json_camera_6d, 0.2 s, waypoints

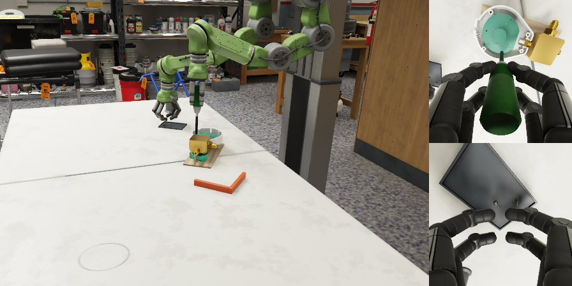R -221 -109 1820, -7 90 43, -83 18 -52, 11, tips 18 -14 130, 18 14 131, -18 14 130, -18 -14 130. L -67 -157 1487, -6 92 38, 2 38 -92, 12, tips 19 15 145, 18 -13 145, -18 -5 145, -18 6 146. Base. Camera 1355, 3 -93 -37
{"right": {"position": [-0.221, -0.109, 1.820], "rotation": [0.550, 0.393, -0.737, -0.832, 0.182, -0.523], "gripper": 0.011, "thumb": [0.018, -0.014, 0.130], "index": [0.018, 0.014, 0.131], "middle": [-0.018, 0.014, 0.130], "ring": [-0.018, -0.014, 0.130]}, "left": {"position": [-0.067, -0.157, 1.487], "rotation": [0.998, 0.047, 0.041, 0.020, 0.380, -0.925], "gripper": 0.012, "thumb": [0.019, 0.015, 0.145], "index": [0.018, -0.013, 0.145], "middle": [-0.018, -0.005, 0.145], "ring": [-0.018, 0.006, 0.146]}, "base": [0.000, 0.000, 0.000]}

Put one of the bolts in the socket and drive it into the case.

{"right": {"position": [-0.222, -0.109, 1.819], "rotation": [0.550, 0.388, -0.740, -0.832, 0.177, -0.526], "gripper": 0.011, "thumb": [0.018, -0.014, 0.130], "index": [0.018, 0.013, 0.130], "middle": [-0.018, 0.014, 0.130], "ring": [-0.018, -0.014, 0.130]}, "left": {"position": [-0.066, -0.151, 1.489], "rotation": [0.998, 0.046, 0.037, 0.016, 0.389, -0.921], "gripper": 0.000, "thumb": [0.017, -0.002, 0.136], "index": [0.022, 0.017, 0.127], "middle": [-0.014, 0.013, 0.135], "ring": [-0.014, -0.019, 0.131]}, "base": [0.000, 0.000, 0.000]}
